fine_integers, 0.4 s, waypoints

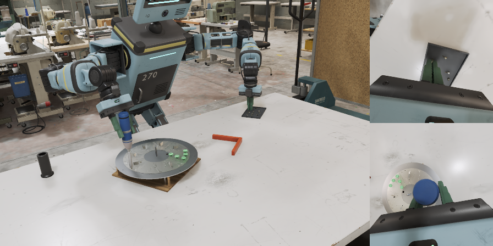R 594 -512 193, 50 0 -87, -1 -100 0, 34. L 488 308 15, 1 0 -100, 91 41 1, 2. Base. Camera 1489 -1026 645, -69 60 -39, 67 74 -6
59413,-51168,19332,30333,-82,8153,3404,48822,30827,1504,16997,26357,79,168,0,0,0

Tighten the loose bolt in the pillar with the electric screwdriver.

59478,-51063,19078,30372,64,8169,0,48796,30830,1406,17056,26347,93,0,61,-40,-5
